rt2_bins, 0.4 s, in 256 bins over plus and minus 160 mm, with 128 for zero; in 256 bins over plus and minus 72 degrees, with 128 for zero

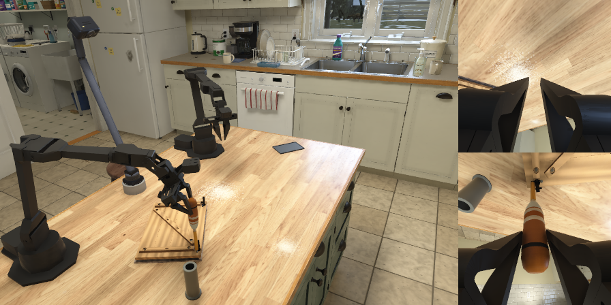R 503 -215 198, 44 25 -86, -49 87 0, 31. L 302 289 195, 19 -16 -97, 64 77 0, 15. Camera 1051 -849 784, -48 76 -44, 86 51 -5

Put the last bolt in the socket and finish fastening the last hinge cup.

0 128 128 125 128 128 128 152 128 128 128 128 128 128 196
